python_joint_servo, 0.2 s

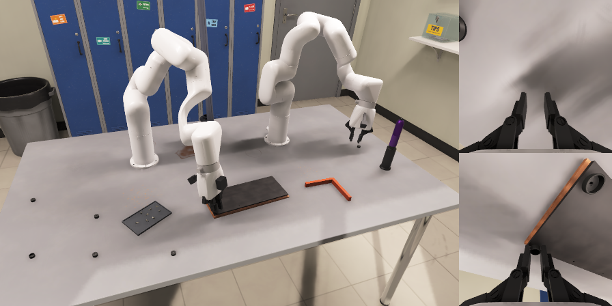R joints 91 32 -63 132 59 33 -53, 489 -119 50, 16 12 -98, -59 81 0, 16. L joints -14 8 -53 140 27 48 -123, 239 659 67, 15 -22 -96, -59 -80 9, 28. Camera 1318 -363 816, -80 28 -54, 32 95 2
right.servo_j([1.582, 0.556, -1.095, 2.312, 1.029, 0.579, -0.917])
right.gripper.move(0.016)
left.servo_j([-0.243, 0.139, -0.928, 2.438, 0.473, 0.837, -2.151])
left.gripper.move(0.028)

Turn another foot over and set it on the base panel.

right.servo_j([1.586, 0.555, -1.097, 2.314, 1.031, 0.579, -0.918])
right.gripper.move(0.009)
left.servo_j([-0.306, 0.239, -0.898, 2.405, 0.593, 0.756, -2.284])
